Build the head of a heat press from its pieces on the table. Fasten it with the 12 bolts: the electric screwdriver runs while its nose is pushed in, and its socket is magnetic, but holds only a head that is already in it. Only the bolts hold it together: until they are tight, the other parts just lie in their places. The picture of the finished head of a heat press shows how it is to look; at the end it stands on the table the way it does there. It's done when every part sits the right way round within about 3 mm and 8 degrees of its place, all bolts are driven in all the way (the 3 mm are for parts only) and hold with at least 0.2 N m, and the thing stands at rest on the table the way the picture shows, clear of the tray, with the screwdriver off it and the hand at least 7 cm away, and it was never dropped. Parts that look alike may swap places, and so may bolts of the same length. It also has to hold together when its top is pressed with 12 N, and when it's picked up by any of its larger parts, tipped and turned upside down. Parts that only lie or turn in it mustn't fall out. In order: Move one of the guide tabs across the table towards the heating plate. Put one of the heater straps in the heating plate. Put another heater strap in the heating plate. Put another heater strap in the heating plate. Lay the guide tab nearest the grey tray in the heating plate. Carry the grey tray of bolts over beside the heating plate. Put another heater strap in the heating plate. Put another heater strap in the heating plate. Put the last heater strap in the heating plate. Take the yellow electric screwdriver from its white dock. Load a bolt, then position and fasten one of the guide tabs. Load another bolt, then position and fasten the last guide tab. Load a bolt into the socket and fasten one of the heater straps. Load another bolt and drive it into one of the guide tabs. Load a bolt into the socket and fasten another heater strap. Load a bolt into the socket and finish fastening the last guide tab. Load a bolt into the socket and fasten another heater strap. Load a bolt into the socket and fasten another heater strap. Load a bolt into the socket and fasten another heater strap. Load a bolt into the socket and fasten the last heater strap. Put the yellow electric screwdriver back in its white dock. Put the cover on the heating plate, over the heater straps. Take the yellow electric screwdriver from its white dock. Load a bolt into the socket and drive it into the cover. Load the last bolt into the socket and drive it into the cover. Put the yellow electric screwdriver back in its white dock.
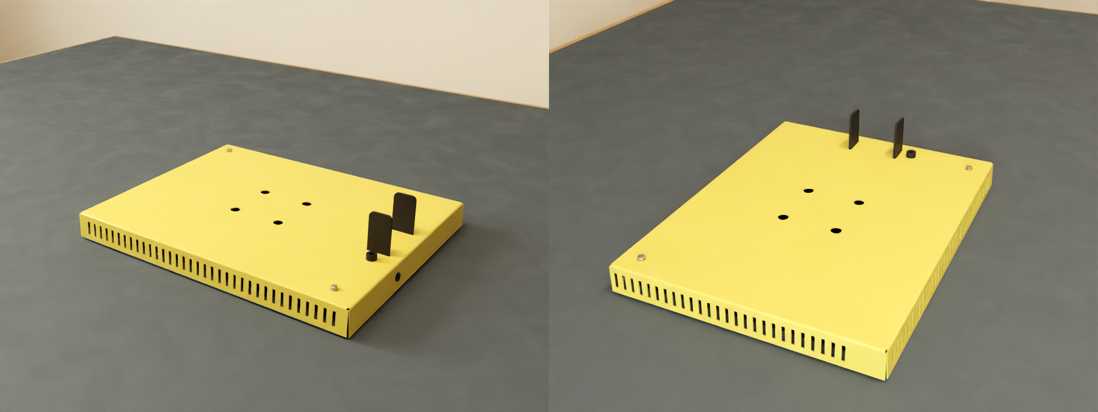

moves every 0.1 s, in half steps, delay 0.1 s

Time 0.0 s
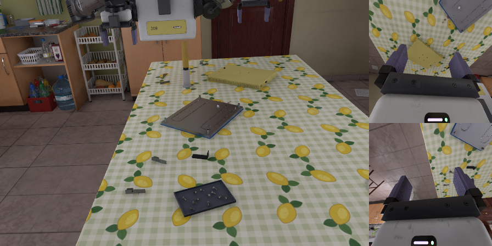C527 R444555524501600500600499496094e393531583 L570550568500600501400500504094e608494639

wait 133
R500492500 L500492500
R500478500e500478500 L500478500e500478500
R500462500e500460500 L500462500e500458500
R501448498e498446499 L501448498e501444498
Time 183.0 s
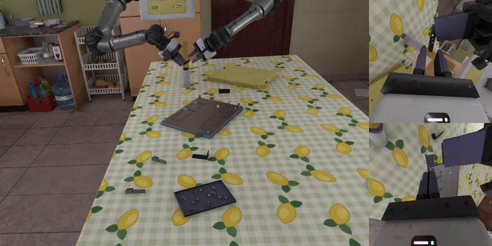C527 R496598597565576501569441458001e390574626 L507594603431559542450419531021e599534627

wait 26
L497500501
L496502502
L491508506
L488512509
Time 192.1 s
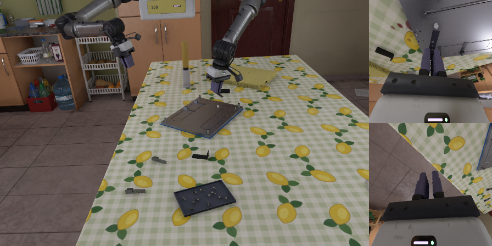C527 R434597592525597499580479444012e353554638 L531620560481598511420491440007e576529611

R401512494502508524500 L526542457491466480500
R415512493501506522500 L514540473493480489500
R435510496500506516500 L506534487496492495500
R457508497500504512500 L502526497
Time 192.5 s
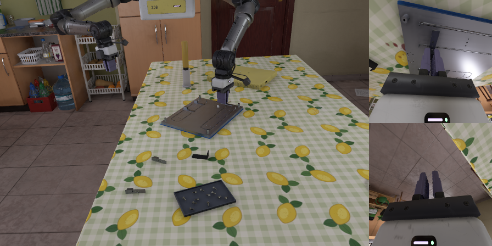C527 R411600590506600499578495438012e346550644 L537629548498600501443499418007e568537608

R475506499 L500516500
R489502498 L500506500500500500500
hold
hold
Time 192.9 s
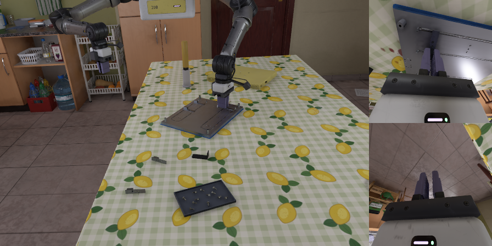C527 R404601590500600499577499437012e344549646 L538633547498600500444499417007e567540608

hold
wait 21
L500504500
L502506501
L500508500
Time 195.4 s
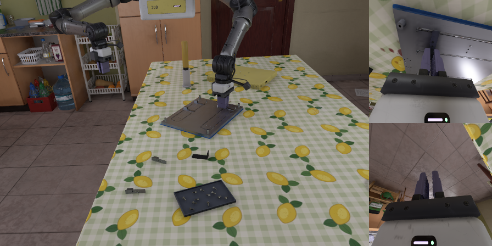C527 R404601589501600499577499437012e344549646 L538633547498600500444499417007e566540608

L501510498
L501510498
L500508500
hold
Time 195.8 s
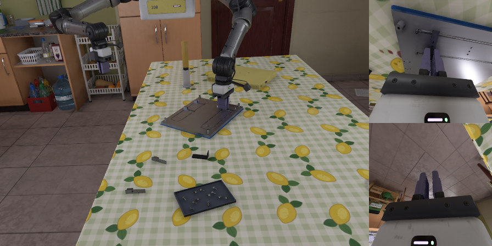C527 R404601590500600499577499437012e344549646 L538634547499600500444499417007e566541608

hold
hold
hold
hold
hold
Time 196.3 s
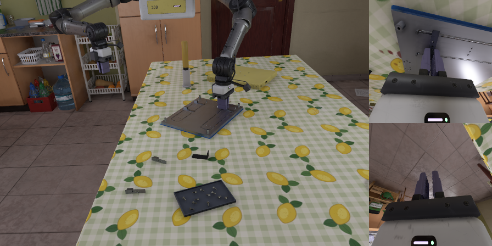C527 R404601590501600499577499437012e344549646 L538635547499600500444499417007e566541608

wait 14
L498504499500500500514
L498504499500500500511
L498502499
hold
hold
hold
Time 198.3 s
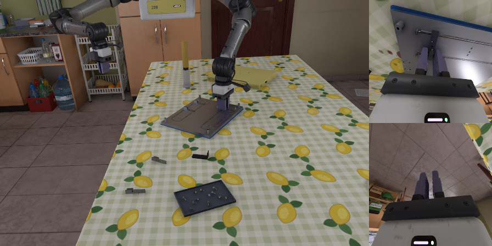C527 R404601589500600499577499437012e344549646 L538635547499600500444499417018e565542608

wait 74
R500502500501502498532 L500498500
R500506500503504495500 L500492500
R497512501507508485500 L500482500
R496522502514514473500 L502470501
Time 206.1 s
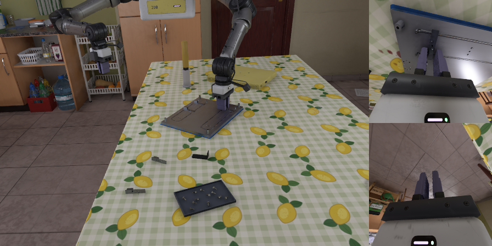C527 R404601589501600500577499436012e344549646 L538635547499600500444499417018e566541608

R495534501522520460500 L501462505500502500500
R496544500531526449500 L501460514500506500500
R496548500540530442500 L500462531500512500500
R493550500545530441500 L502460548500518500500
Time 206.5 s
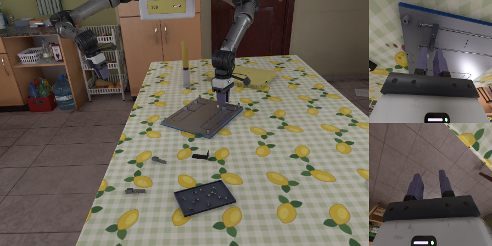C527 R403606590524597511568491427036e343553650 L538628548499600500443499418018e570535609

R493548500546526444500 L501452564500526500500e563462527
R493542500541522452500 L503442579502532501500
R496530500534516462500 L504436589502536501500
R497520498523510474500 L504434589500538500500
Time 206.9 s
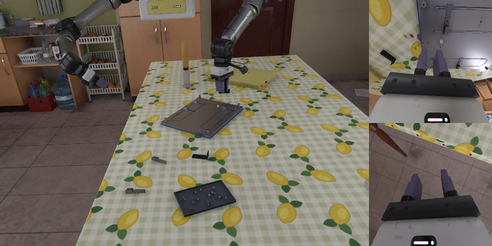C527 R402617589567568530546495411044e348563651 L538617561499600500429499430018e583527614

R498512499514504485500 L505440585500536500500
R498506499 L502450574503530499500
Re500494496 L500462558503522499500e537490532
L498474538502516501500
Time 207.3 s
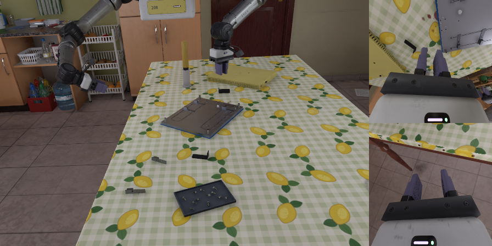C527 R401620589576555535541500409044e352567649 L539606577499600499415498447018e595518623

L500486523502510501500
L501494510
hold
hold
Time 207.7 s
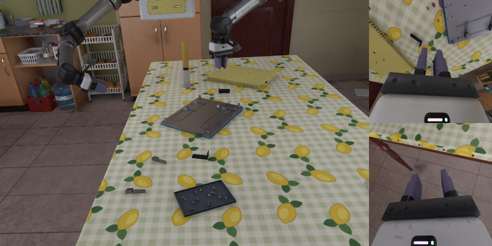C527 R401620589576555535541500409044e352566648 L539601584499600500410499457018e599517626

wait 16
B501500501
B505500506
B513500515
B522500525
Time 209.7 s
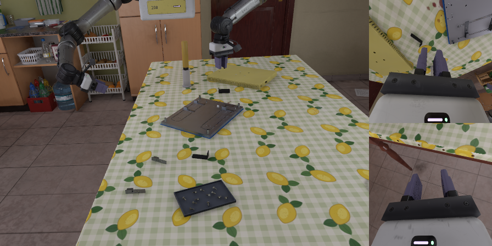C527 R402620588576555535542500409044e352566647 L540601584499600501410499456018e599517626

B531500534
B539500543
B546499551
B553496558
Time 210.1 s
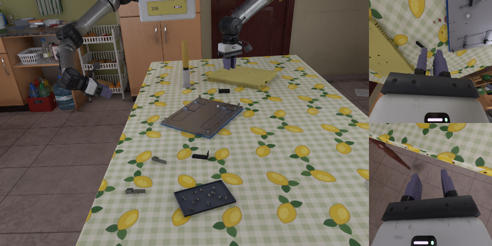C527 R413620570572555542550500414044e358566624 L550601579498600500415499448018e606517626

B559493564
B564490569
B567486573
B569482575
